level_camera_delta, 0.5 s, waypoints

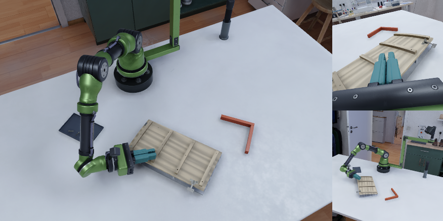R -53 888 460, 94 17 28, 29 -1 -96, 6. Camera 967, 0 81 59, 100 0 0

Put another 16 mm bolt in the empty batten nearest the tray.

R500505500500500500494
